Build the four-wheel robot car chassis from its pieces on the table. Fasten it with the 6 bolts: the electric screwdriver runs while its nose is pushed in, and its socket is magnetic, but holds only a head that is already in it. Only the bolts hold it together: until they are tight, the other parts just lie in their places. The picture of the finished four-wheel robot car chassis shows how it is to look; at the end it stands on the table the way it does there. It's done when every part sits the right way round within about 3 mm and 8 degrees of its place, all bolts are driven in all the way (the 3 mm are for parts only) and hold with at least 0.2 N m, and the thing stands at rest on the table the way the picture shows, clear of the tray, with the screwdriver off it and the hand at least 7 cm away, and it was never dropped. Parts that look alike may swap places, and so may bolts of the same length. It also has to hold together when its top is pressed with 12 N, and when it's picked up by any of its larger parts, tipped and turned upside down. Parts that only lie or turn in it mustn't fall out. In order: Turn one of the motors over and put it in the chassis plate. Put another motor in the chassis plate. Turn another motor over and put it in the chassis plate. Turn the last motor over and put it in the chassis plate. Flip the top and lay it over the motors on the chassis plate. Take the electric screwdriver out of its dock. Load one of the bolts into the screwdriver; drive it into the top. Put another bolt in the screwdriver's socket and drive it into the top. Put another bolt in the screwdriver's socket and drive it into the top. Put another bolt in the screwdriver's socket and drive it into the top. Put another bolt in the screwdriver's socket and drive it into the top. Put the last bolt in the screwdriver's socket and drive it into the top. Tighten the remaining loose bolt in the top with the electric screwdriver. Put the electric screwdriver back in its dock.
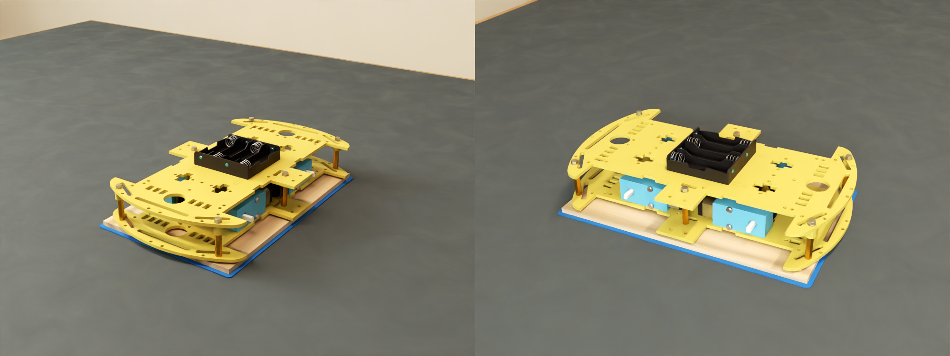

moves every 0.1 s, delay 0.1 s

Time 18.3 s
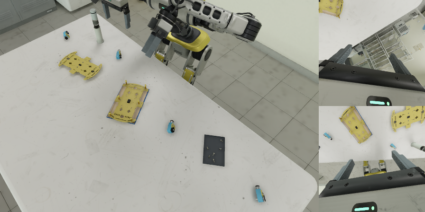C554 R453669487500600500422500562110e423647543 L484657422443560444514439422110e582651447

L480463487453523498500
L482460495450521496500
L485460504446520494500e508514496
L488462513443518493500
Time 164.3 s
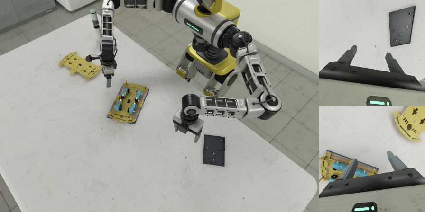C554 R426746475480598502475493596086e439673544 L525735381500600500582500442084e596691386

R461499542499531506511e502498525
R462499540498531507500
R464500538498530507500
R467503535499527506500
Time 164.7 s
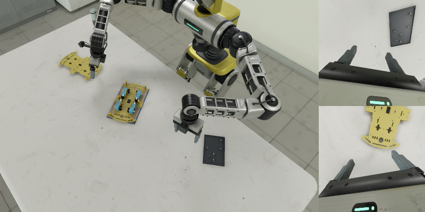C554 R408746495473596512527496596108e440674557 L525735381500600500582500443084e596691386

R471508531499522504500
R478512523499516503500
R485515516499510502500
R491515507500504502500
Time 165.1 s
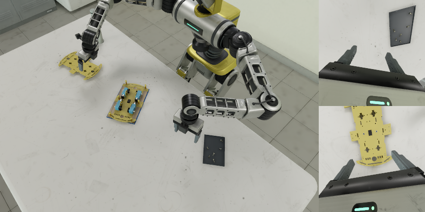C554 R398749507472594518553499585108e441676560 L525735381500600500582500443084e596691386

R496512503500501501500
R499506500
hold
hold
